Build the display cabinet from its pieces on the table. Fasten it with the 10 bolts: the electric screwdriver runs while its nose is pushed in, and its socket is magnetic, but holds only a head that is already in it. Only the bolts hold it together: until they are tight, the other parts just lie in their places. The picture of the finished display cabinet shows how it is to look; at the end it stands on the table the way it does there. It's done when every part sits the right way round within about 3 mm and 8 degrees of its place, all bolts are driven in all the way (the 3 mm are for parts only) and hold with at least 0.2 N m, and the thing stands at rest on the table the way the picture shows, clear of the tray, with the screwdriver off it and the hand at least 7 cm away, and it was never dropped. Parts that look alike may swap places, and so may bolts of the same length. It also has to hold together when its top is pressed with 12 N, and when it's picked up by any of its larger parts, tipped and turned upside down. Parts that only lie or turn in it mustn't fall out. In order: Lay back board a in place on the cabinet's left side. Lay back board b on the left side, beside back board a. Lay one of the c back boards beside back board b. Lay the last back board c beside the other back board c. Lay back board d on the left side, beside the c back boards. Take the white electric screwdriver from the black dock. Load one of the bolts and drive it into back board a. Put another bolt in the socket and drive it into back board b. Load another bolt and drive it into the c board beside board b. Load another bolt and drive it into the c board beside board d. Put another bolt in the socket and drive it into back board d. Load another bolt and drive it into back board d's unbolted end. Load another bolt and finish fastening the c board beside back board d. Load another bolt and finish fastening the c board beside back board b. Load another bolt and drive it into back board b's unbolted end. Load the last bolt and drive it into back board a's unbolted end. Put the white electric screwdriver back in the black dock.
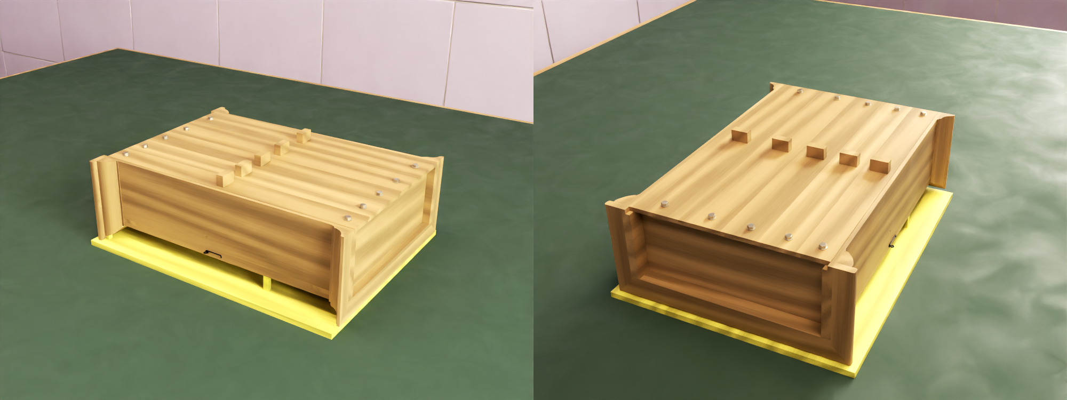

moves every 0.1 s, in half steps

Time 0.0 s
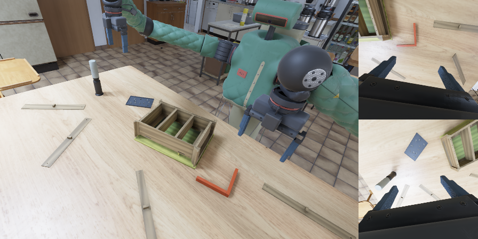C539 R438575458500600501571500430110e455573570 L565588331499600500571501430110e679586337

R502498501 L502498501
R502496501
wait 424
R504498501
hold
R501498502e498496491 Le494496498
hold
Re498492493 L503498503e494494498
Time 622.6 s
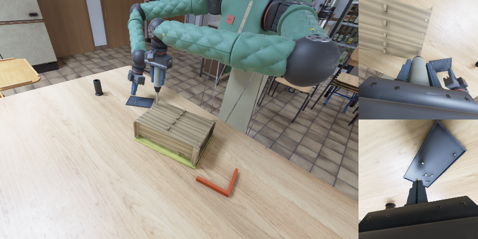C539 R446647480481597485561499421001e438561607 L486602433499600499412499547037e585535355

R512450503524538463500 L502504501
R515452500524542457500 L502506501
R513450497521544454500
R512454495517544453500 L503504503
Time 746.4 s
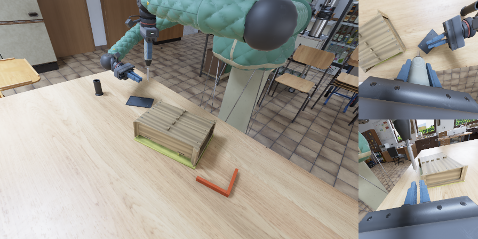C539 R461616466586520453452500412009e447584611 L473582458499600500461499592037e562519367

R474516497515538521500e497468541 L568484454500488500500e561498465
R479520494522550527500 L571490451500486500500
R479518494526554528500 L565494449500484500500
R479520494530554527500 L563496449500482500500
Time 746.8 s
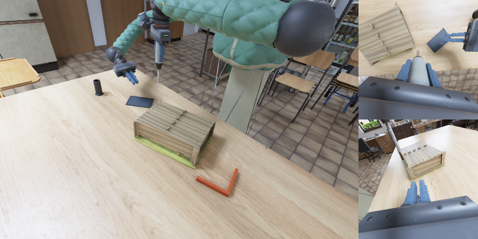C539 R456621465560542432425501434009e446574623 L488581447498600500452499587037e578519358

R481516495529552522500 L560494454500484500500e563502473
R484514498526546517500 L552496460501486498500
R490510499524538512500 L544498468501486498500
R491510502525534509500 L543500472498488499500
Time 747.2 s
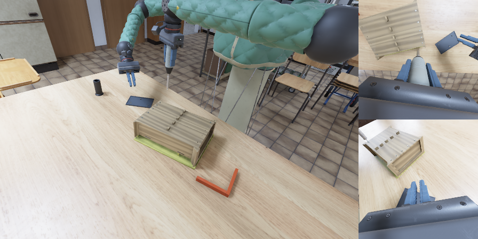C539 R452625463528563428407501464009e442556625 L499581438499600500442499581037e592519352

R491508502525534507500e481470470 L543498470498488499500
R493508502527536507500e491508473 L548500469500486500500e554504485
R493510502530538506500e498538470 L550500466500484500500
R491506502532544502500 L556498461500484500500
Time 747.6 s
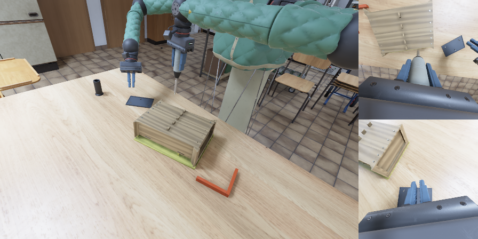C539 R450627463509576435401501487009e440555621 L507582432499600499435500576037e604519349

R492514506539552500500 L564506455500482500500
R492512506542556497500 L567508450500480500500
R494514507544558491500 L567508450500480500500e586508490
R498514508543556487500 L566506453500480500500
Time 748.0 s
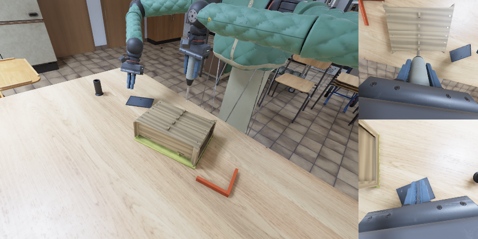C539 R447631464489593465405501532009e437556608 L523584420499600499423499564037e624522346

R502512509542556482500 L565508457500482500500
R505514512540556475500 L563514459501484498500
R506508510537556470500 L561514458501484498500
R508508508533556468500 L556514459500486500500
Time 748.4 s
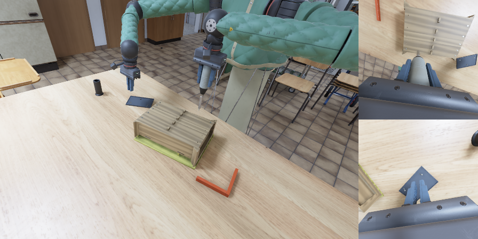C539 R447634465496600493424501565009e435557593 L535587411499600500416499554037e645525346

R510508509530556466500 L554512461498488499500
R506508508519554476500 L544512468498492499500
R501508502507556487500 L533512478500496500500
R500510500502558494500 L523514485
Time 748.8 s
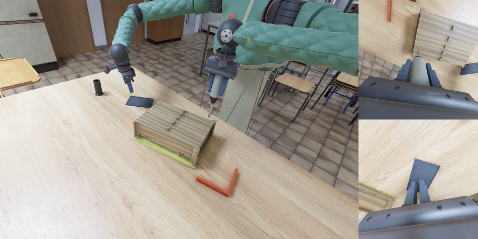C539 R448637466518598507463500593009e436561588 L547592402499600499412500547037e660527348

R500508500501556496500 L510512494
R501510498502556494500 L504508499
R501510496500554494500e503516505
R501510496499554496500 Le488494497
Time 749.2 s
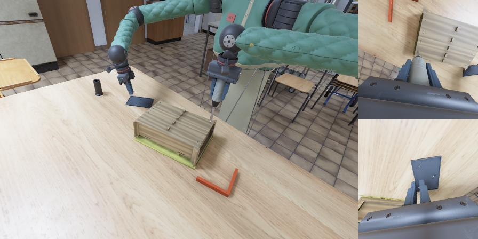C539 R447640465524597499505499600009e437565592 L548595401499600499412500547037e663528348

R499508496499556496500
R501508496497556495500
R501512498497558495500 L501496504
R498512499497556497500
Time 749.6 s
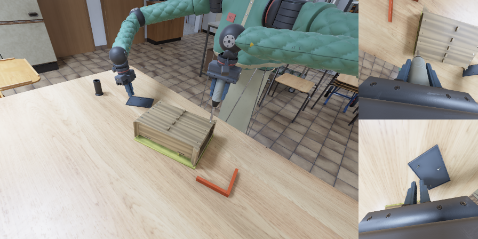C539 R447642464525596489542499591009e438567597 L548595401499600499412500547037e662527348

R496512501497556497500
R498514499497554497500
R499512498497550497500
R500512500497546497500
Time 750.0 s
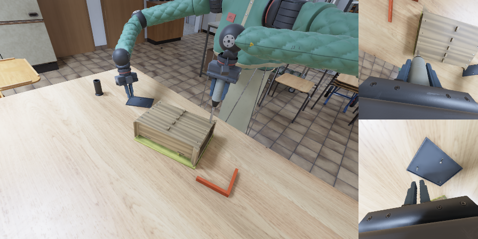C539 R445646464519595477579499562009e441571602 L548595401499600499412500547037e662527348

R499512502496540499500
R499514502496532499500
R502514501496522499500
R502514501498514499500
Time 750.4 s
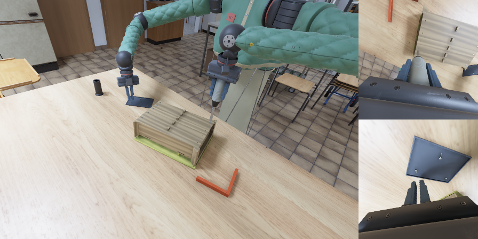C539 R445649464514595470592499540009e442575605 L548595401499600499412500547037e662527348

R499514502
R499510502
hold
hold
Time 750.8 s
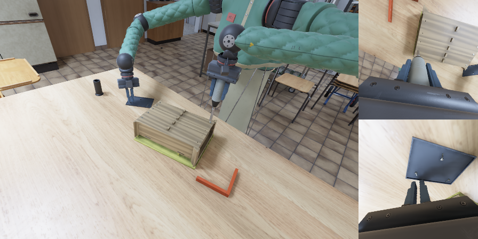C539 R445652464513595470593499538009e443576605 L548595401499600499412500547037e662527348

hold
hold
hold
hold
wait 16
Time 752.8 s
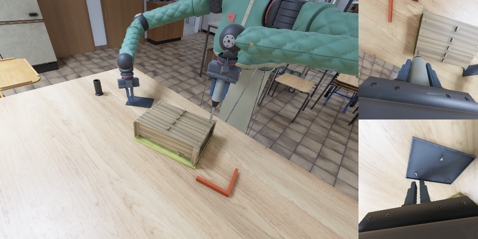C539 R445652464513595470593499538009e443576605 L548595401499600499412500547037e662527348

hold
hold
hold
hold
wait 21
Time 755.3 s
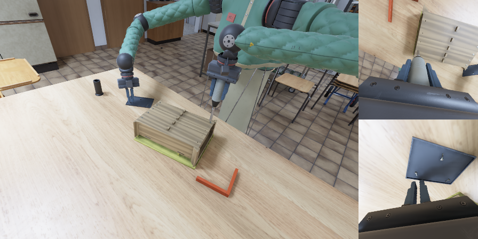C539 R445652464513595470593499538009e443576605 L548595401499600499412500547037e662527348

hold
hold
hold
hold
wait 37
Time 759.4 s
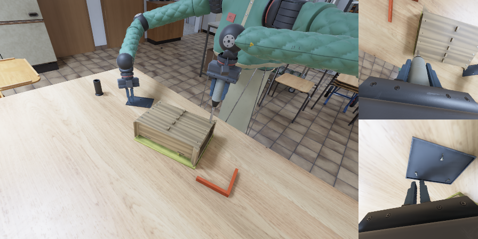C539 R445652464513595470593499538009e443576605 L548595401499600499412500547037e662527348

hold
hold
hold
hold
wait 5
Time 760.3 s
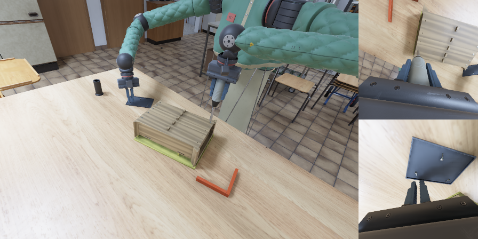C539 R445652464513595470593499538009e443576605 L548595401499600499412500547037e662527348

hold
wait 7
R501500504494500498500 L499498502
R498502508483502493500 L498504501
R497508510475504491500 L497510503
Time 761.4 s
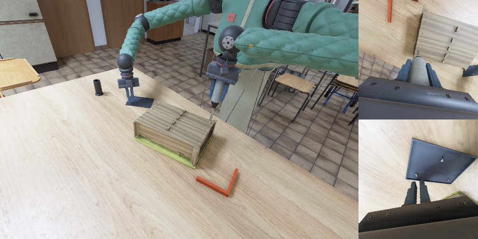C539 R445652464515591462593500537009e444577608 L547596401499600499412500547037e662527348

R496512509473504491500 L497514503
R498514506481502493500 L498514501
R498512506491502496500 L500508500
R501508504 L502504501
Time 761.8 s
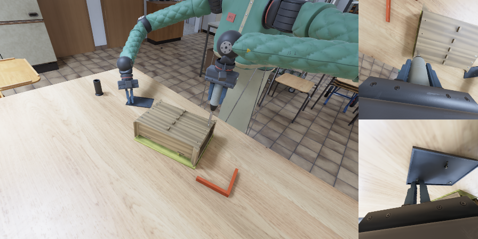C539 R444656465519586452594499535009e447581615 L547600400499600499412500547037e661529348

R499500502500500500491 L503500505
L501496504
R501498502 L498496499
hold
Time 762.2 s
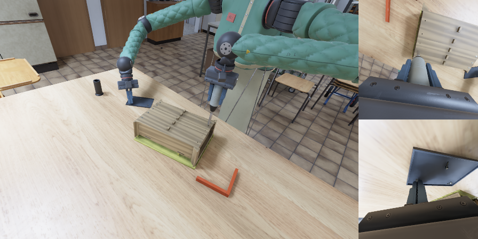C539 R444656465519586452594499535001e447581615 L547600400499600499412500547037e661529348

L504496501
L505496505
L500496508
L497496505
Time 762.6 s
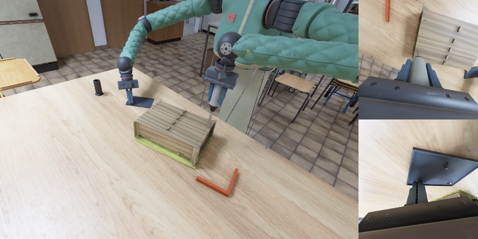C539 R444656465519586452594499535001e447581615 L547600401499600499412500547037e661529348

L496496499
L501496498
L505494503
L504494507
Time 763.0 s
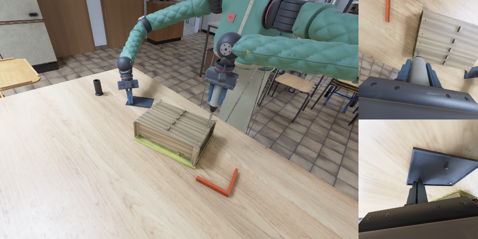C539 R444656465519586452593499535001e447581615 L547601400499600499412500547037e661529348

L501496504
L498496501
hold
hold
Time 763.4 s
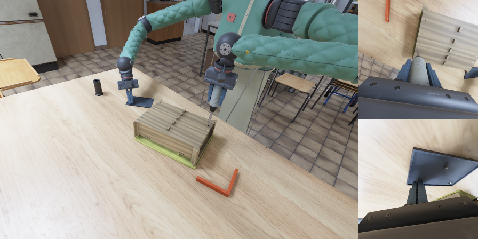C539 R444656465519586452593499535001e447581615 L547601400499600499412500547037e661529348

hold
hold
hold
hold
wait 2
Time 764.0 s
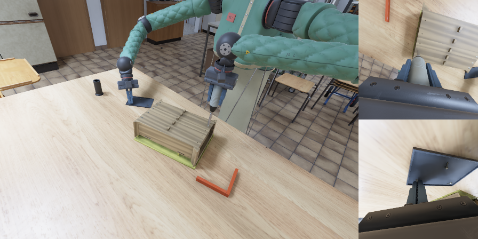C539 R444656465519586452593499535001e447581615 L547601400499600499412500547037e661529348

hold
hold
R501496502 L501496504
R502486501 L501500504
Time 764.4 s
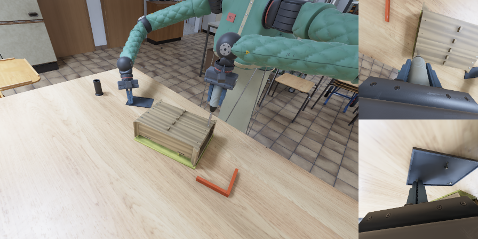C539 R444656465519586453593499535001e447581615 L547601400499600499412500547037e661529348

R502474501 L501504504
R504466501499496502500 L501504504
R505462503499490502500 L501502504
R505466503502474501500 L501504504
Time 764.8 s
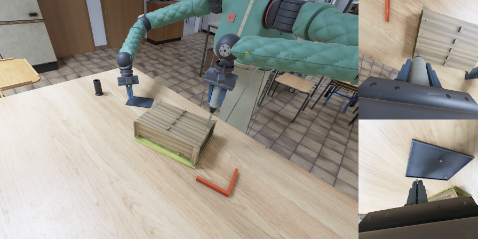C539 R445649465520586454591500541001e446579616 L547602401499600499412500547037e660530348

R507472506506458502500 L501504502
R505474505507450504500e482480458 L501504502
R504474507507446504500 L499504504
R504474507505444505500
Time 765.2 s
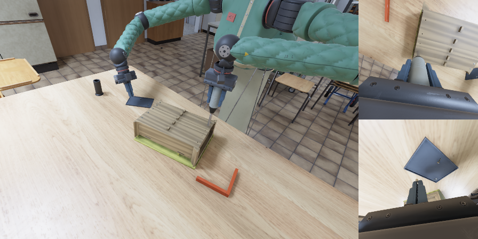C539 R446644466532588466573500569001e443574609 L547602401500600499412500547037e660530348

R504478509505442505500
R503476511505444505500
R501476511504444507500
R502478509504442509500
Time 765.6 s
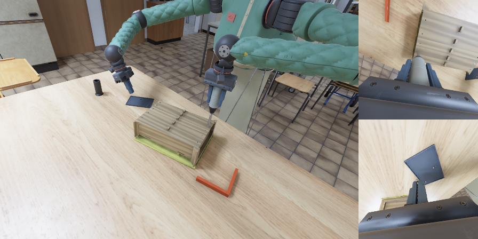C539 R447639467539591487531500595001e440571601 L547603401500600498412500547037e660530348

R502482509502444509500
R502484509502444507500
R499482510502444509500
R497480510500444508500
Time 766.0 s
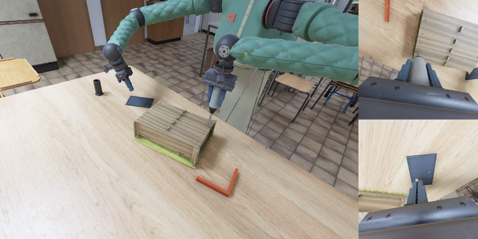C539 R447636468536593502494500600001e438567594 L547603401500600499412500547037e660530348

R497480510498444508500
R500480508498446508500e492478469
R500480508496444509500
R497480505490444516500
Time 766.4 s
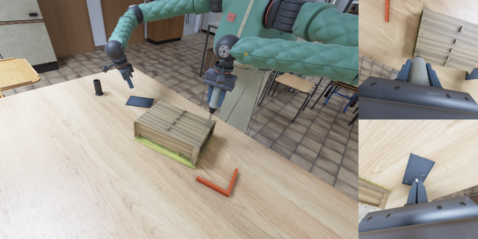C539 R447632470524596514448501586001e436562589 L547603401500600499412500547037e660530348

R496482501484444523500
R496482499476444527500
R498482499473444524500
R498482499470444521500
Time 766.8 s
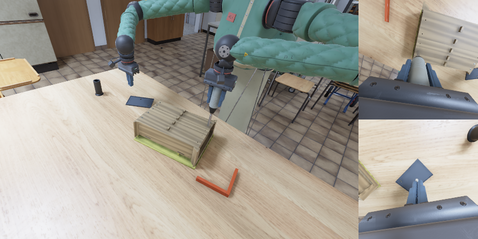C539 R447628469502600502417501555001e436558594 L547603401500600499412500547037e660530348

R499482496468444518500
R502482494469446515500e503494544
R506482493469446508500
R510480494467442506500
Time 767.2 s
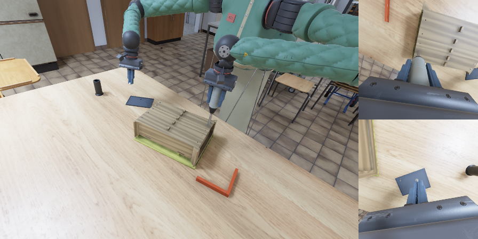C539 R448625468497597477401500516001e436556605 L547603401500600499412500547037e660530348

R514480495468444502500 L501500504
R518480494468444498500
R519482493469446494500e510506534
R520484493471444492500
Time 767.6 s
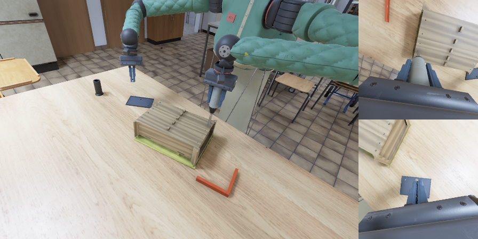C539 R452621467513589457404500473001e439557615 L547603401499600498412500547037e660530348

R525484492474444489500
R526486495474444487500
R528486495477444486500
R530488498479446484500
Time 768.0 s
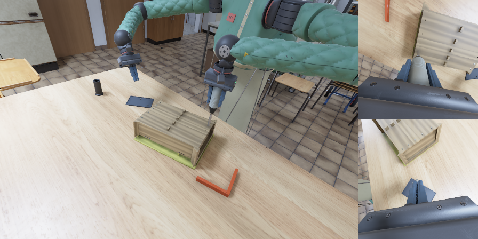C539 R457618466537580452420501440001e441561617 L547603401500600498412500547037e660530348

R532492498484450483500
R527494499487458486500
R524494496490464489500
R521496497492472490500
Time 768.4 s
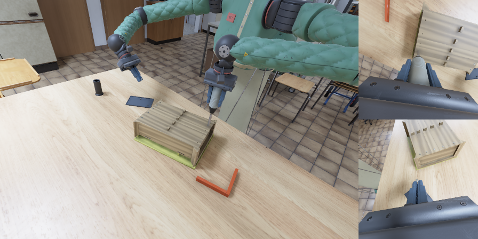C539 R463617465561569462447500415001e441567612 L547603401500600498412500547037e660530348

R519496497496478493500
R519496497
R516498496
R509498498500500500500
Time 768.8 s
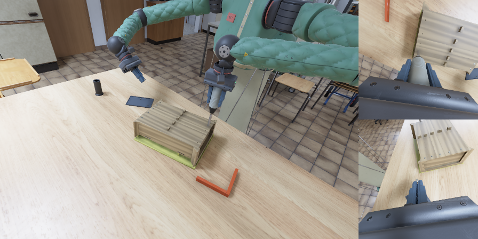C539 R467617464565567465453500412001e441569608 L547603401500600498412500547037e660530348

R504498501
hold
hold
hold
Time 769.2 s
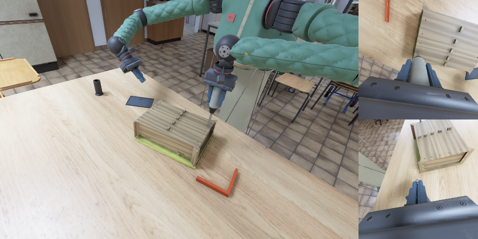C539 R467617464566567465453500412001e441569608 L547603401500600498412500547037e660530348

hold
hold
hold
L501502504
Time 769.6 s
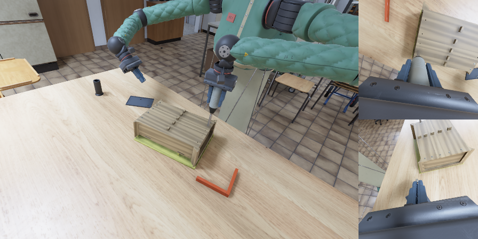C539 R467617464566567465453501412001e441569608 L547603401499600498412500547037e660530348

L501506504
L501506504
L501504504
hold
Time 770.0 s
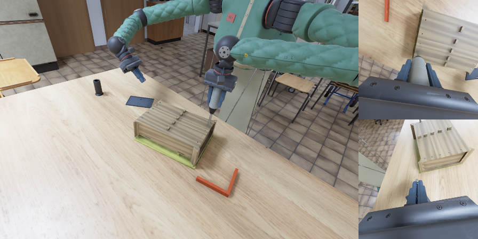C539 R467617464566567465453500412001e441569608 L547603401499600498412500547037e660530348

hold
hold
hold
hold
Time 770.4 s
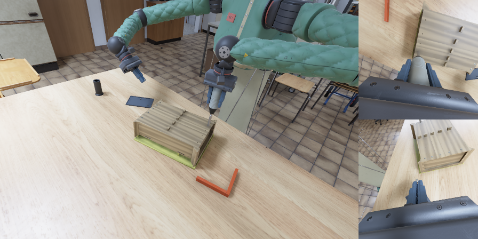C539 R467617464566567465453501412001e441569608 L547603401499600498412500547037e660531348

hold
hold
hold
hold
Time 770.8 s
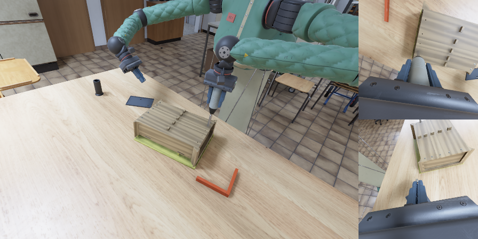C539 R467617464566567465453501412001e441569608 L547603401499600498412500547037e660531348

hold
hold
hold
hold
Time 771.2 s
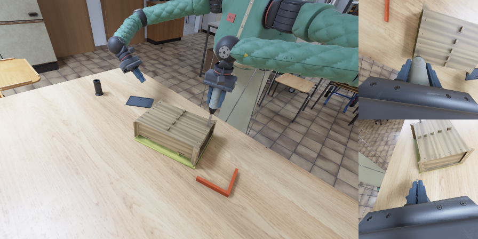C539 R467617464566567465453501412001e441569608 L547603401499600498412500547037e660531348

hold
hold
hold
hold
hold
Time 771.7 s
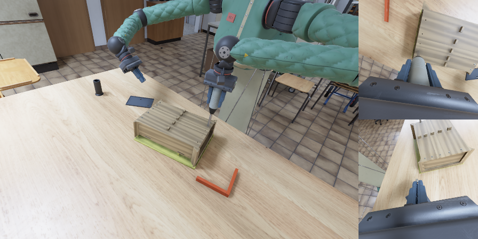C539 R467617464566567465453500412001e441569608 L547603401499600498412500547037e660531348

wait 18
L501500504
L499490504
L499474502
L501456502e496484499
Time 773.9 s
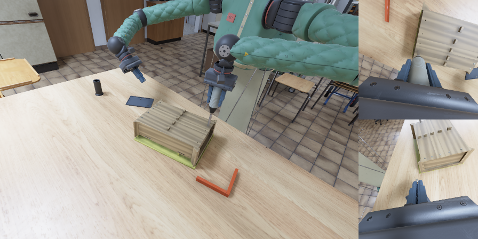C539 R467617464566567465453501412001e441569608 L547601400499600499412500547037e660530348

L498438506
L485430517
L467434531
L447448544
